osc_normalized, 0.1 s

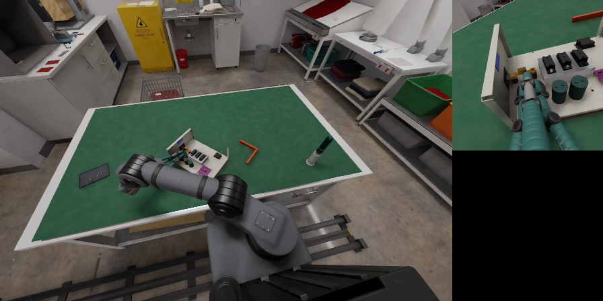R 563 296 63, 66 -67 -33, -50 -73 47, 8. Base. Camera 12 153 770, 58 -13 -80, -22 -98 0

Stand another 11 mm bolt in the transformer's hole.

[0.000, 0.000, 0.000, 0.000, 0.000, 0.000, 0.91, 0.000, 0.000, 0.000]
